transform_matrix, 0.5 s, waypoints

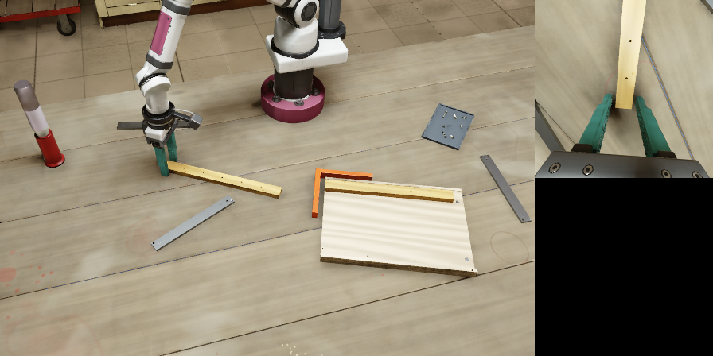R 158 -355 774, 0 -1 -100, 84 -54 0, 37. Camera 1045 -352 1668, -65 18 -74, 26 97 0
matrix: 0.543 0.840 0.001 0.158 0.840 -0.543 -0.007 -0.355 -0.005 0.005 -1.000 0.774; gripper: 0.037

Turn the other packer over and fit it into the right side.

matrix: 0.543 0.840 0.001 0.159 0.840 -0.543 -0.007 -0.353 -0.005 0.005 -1.000 0.807
